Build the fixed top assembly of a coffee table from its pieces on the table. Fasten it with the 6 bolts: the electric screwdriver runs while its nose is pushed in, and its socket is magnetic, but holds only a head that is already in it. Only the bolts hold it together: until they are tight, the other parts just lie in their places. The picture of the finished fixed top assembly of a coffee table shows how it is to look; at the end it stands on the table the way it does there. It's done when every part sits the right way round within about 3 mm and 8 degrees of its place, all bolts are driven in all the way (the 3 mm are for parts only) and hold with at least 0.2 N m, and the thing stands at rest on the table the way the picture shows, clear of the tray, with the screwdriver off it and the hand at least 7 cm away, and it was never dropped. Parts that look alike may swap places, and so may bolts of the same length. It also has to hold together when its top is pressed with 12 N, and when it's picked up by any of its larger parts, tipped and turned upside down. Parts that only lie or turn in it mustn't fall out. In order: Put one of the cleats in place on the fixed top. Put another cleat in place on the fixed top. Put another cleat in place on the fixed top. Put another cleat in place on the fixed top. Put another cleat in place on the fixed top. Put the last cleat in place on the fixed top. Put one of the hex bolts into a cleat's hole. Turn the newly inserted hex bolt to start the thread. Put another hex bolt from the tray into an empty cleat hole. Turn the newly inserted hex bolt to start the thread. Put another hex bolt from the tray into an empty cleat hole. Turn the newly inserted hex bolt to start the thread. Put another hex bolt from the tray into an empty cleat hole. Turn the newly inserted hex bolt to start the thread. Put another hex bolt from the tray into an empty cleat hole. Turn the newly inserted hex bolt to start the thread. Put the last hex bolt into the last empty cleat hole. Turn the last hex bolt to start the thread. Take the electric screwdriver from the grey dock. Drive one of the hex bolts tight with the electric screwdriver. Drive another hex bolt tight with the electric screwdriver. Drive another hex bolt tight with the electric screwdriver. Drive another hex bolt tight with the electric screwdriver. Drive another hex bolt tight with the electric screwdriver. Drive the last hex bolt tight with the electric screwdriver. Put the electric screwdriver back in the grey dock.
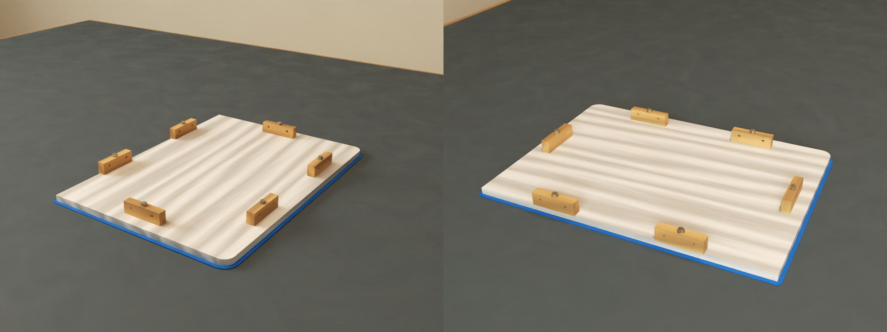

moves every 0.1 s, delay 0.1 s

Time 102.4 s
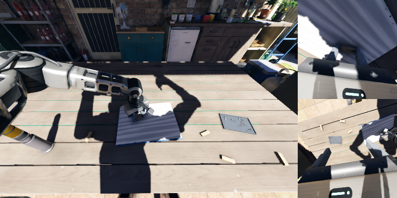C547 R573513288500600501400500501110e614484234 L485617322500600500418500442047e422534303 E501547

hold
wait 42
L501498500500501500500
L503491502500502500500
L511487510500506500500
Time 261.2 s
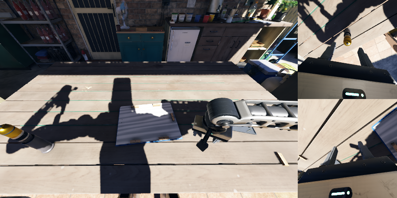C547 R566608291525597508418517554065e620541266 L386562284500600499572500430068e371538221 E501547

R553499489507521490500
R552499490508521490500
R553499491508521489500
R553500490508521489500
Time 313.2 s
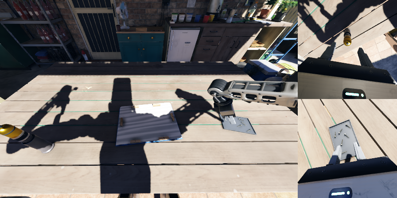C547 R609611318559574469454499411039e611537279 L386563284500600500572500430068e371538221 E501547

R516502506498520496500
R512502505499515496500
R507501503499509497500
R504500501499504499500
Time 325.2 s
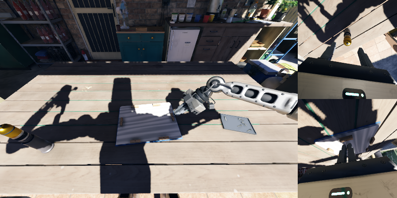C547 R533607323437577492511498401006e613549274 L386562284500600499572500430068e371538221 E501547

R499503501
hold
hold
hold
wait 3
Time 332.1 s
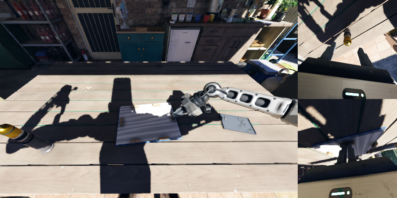C547 R533613323437577492511499401006e612551274 L386562284500600500572500430068e371538221 E501547

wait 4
R500501500
hold
R500501500500500500514
R500501500500500500506
hold
hold
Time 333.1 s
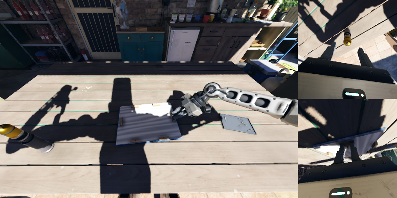C547 R533613323437577492511499401012e612551274 L386562284500600499572500430068e371538221 E501547

hold
hold
R500500500500500500509
hold
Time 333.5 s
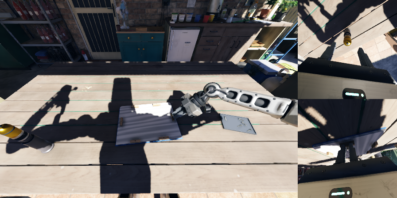C547 R533613323437577492511499401012e612551274 L386562284500600499572500430068e371538221 E501547

R500500500500500497500
R499499500501500487500
R498498500503499477500
R497498500504499468500
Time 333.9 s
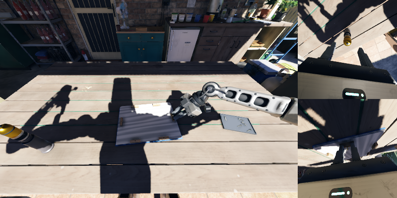C547 R532613323447585493511498401021e610548279 L385562284500600500572500430068e371538221 E501547

R498498500505498465500
R499497501507489469500
R500497501507477476500
R500498500505462487500
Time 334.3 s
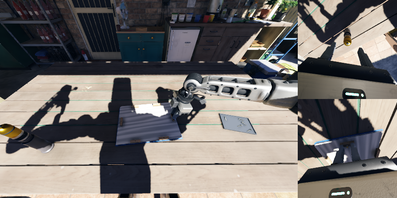C547 R532612323492600499523501403021e597541292 L386562284500600499572500430068e371538221 E501547

R500499500502451496500
R500500500500446499500e497493503
R499501500500446500500
R499500500500446500500
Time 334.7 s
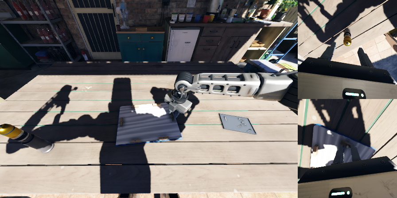C547 R532612323500600500583500444021e595539293 L386562284500600500572500430068e371538221 E501547

R500500500500445500500
R500500500500445500500
R500500500500445500500
R500500499500445500500e499494501
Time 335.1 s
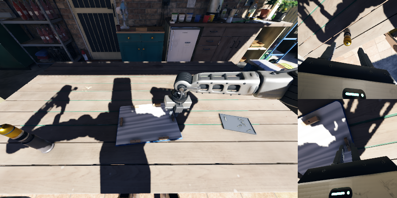C547 R532612323500600500595500533021e595538294 L386562284500600499572500430068e371538221 E501547

R500500499500445500500
R500499500500445500500
R500500500499446500500
R500500500500446500500
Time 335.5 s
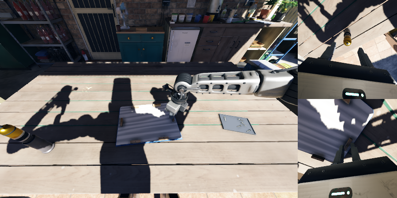C547 R532612323500600500540500592021e594536294 L386563284500600499572500430068e371538221 E501547

R500500500500445500500
R500500500500445500500
R500500500500445500500e499494502
R500500500500445500500 Le500503501
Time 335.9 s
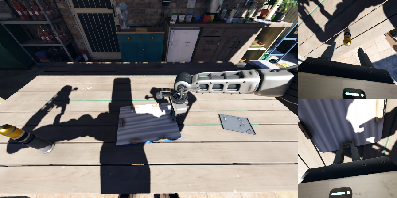C547 R532611323500600500459500591021e594533295 L386562284500600500572500430068e371538221 E501547

R500499500500445500500
R500499500500446500500
R500502499499451500500
R499500500500464500500
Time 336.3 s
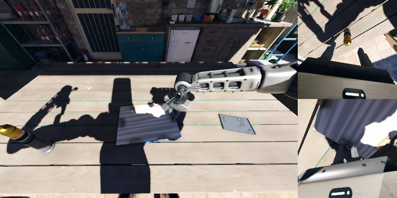C547 R532612323500600500410500543021e593533295 L386563284500600500572500430068e371539221 E501547

R500500500500479500500
R501500500500491500500
hold
R500500500500500500500
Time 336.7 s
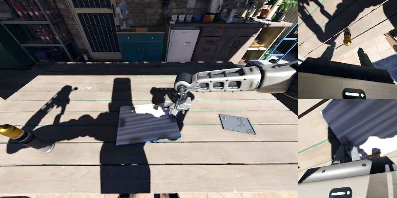C547 R532612323500600500401500516021e593532295 L386563284500600499572500430068e371539221 E501547

hold
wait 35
R500500500500500500495
hold
R501501501
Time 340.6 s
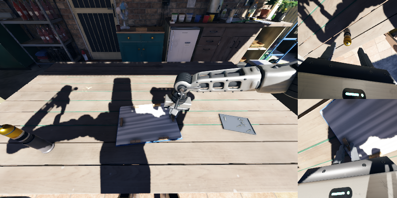C547 R532612323500600500401500516016e593533295 L386563284500600500572500430068e371539221 E501547

hold
hold
hold
R500500499500500500484
R500500500
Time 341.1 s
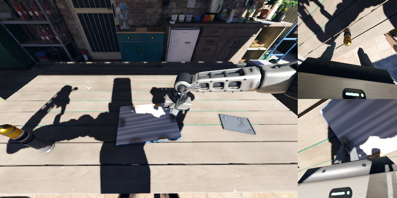C547 R532612323500600500401500516014e594533295 L386563284500600499572500430068e371539221 E501547

hold
hold
R500500500500508500500
R500501500500528500500
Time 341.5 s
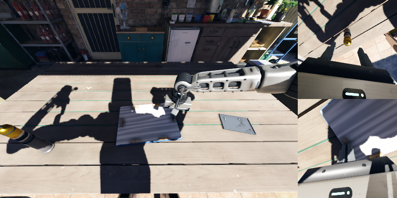C547 R532612323500600500402500518005e593533295 L386563284500600500572500430068e371539221 E501547

R500501500500544500500
R500501500500550500500
R500501500500552500500
R500501500500552500500
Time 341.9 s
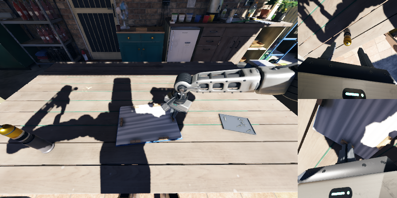C547 R532613323500600500440500580005e594535294 L386563284500600500572500430068e371539221 E501547

R500501500500551500500
R500501500500551500500e500501500
R500501500500552500500
R500501500500552500500
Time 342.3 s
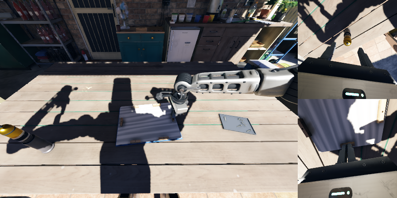C547 R532613323500600500504500600005e594536294 L386563284500600499572500430068e371539221 E501547

R500501500500552500500
R500501500500551500500
R500501500500551500500
R500501500500552500500e500501500
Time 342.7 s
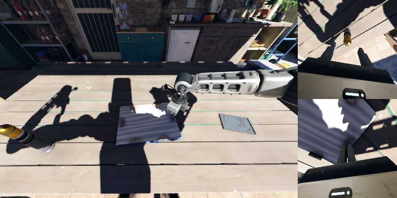C547 R532613323500600500573500568005e595538294 L386563284500600500572500430068e371539221 E501547

R500501500500552500500
R500501500500551500500
R500501500500544500500
R500501500500527500500
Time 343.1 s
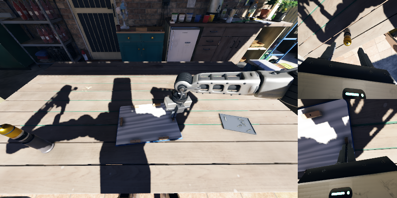C547 R532612323500600500600500498005e595538293 L386562284500600500572500430068e371539221 E501547

R500501500500512500514
R500501500500504500505
hold
hold
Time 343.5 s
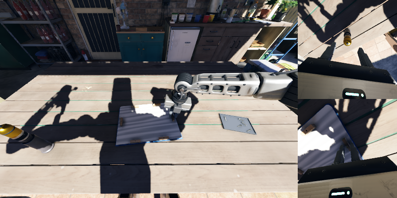C547 R532613323500600500598500480009e595539293 L386562284500600500572500430068e371539221 E501547

R499499500500492500505
R500499500500472500500
R500499500500456500500
R500500500500450500500e499494502
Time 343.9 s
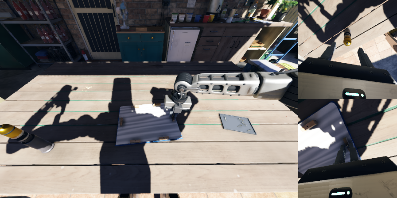C547 R532612323500600500600500508014e595538293 L386562284500600500572500430068e371539221 E501547

R500500500500450500500 Le500498499
R500499500500450500500
R500500500500449500500
R500501500500449500500
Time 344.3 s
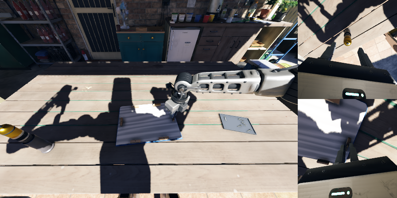C547 R532613323500600500567500575014e594536294 L386563284500600500572500430068e371538221 E501547

R500499500500450500500
R500499500500450500500
R500500500500449500500
R499501500500449500500
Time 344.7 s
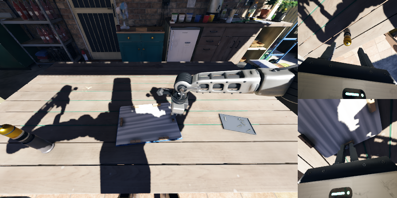C547 R532612323500600500487500599014e594535294 L386563284500600499572500430068e371538221 E501547

R499500500500450500500
R500500500500450500500
R501500500500449500500
R501500500500449500500e499495501
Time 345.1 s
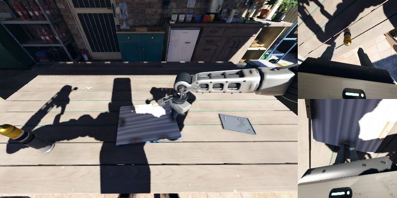C547 R532612323500600501422500562014e594534294 L386563284500600500572500430068e371538221 E501547

R500500500499450500500
R499500500500450500500
R500500500500450500500
R501500500500450500500
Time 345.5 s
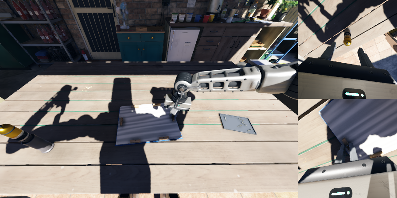C547 R532612323500600500400500491014e594533295 L386562284500600499572500430068e371538221 E501547

R500500500500449500500
R500500500500449500500e498495501
R500500500500456500500 Le500499499
R501501500500473500500
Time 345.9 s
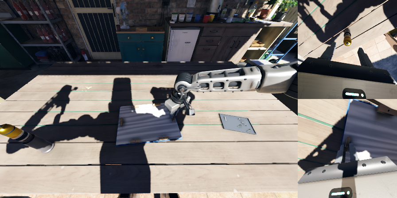C547 R532613323499600500432500427014e593533295 L386563284500600500572500430068e371538221 E501547

R501501499500489500500
R500499500500497500500
hold
hold
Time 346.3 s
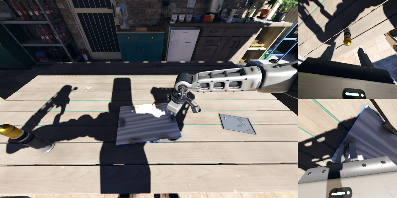C547 R532612323499600500440500420014e593532295 L386562284500600500572500430068e371538221 E501547

R500500500500500500486
hold
hold
hold
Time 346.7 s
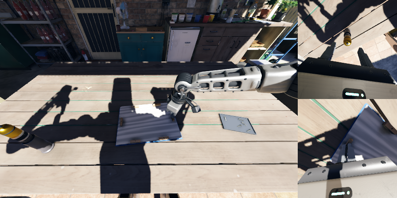C547 R532612323499600500440500420005e593532295 L386562284500600500572500430068e371538221 E501547

R500500500500509500500
R499500500500530500500e499498501
R499501500500547500500
R499501500500553500500
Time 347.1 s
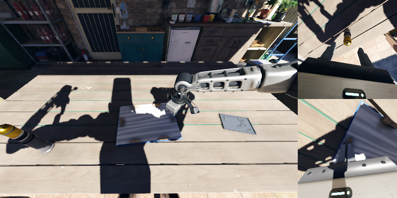C547 R532611323500600500419500442005e593531295 L385562284500600499572500430068e371538222 E501547

R500501500500554500500
R500501500500554500500
R500501500500555500500
R500501500500555500500
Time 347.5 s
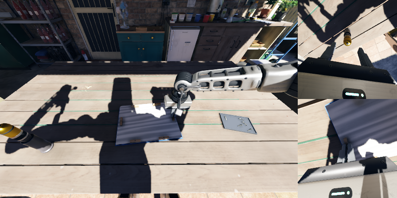C547 R532611323500600500402500519005e594533295 L386561284500600500572500430068e371538222 E501547

R500501500500554500500e501501499
R500501500500554500500
R500501500500555500500
R501501499500555500500
